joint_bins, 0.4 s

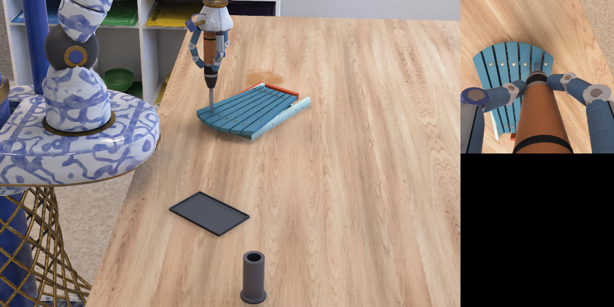R joints -24 24 29 111 -13 52 -56, 327 301 174, -6 -4 -100, -43 90 -1, 30, tips 0 -23 146, 25 7 147, -12 16 144. Torso joints 521. Base. Camera 501 -1493 903, -6 87 -48, 100 7 0

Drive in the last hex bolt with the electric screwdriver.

127 132 127 129 126 124 130 28 128 128 128 128 128 128 128 127 128 128 128 128 128
